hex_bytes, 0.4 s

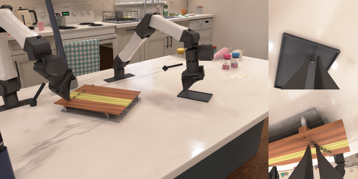R -301 391 899, 40 75 53, -79 -1 61, 10. L 239 423 1053, 11 99 -5, 39 0 92, 13. Camera 1209, -1 37 93, 100 3 0

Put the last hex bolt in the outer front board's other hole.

7FC7FD7FE800800800DEC80E80187C7F27F2766D3F
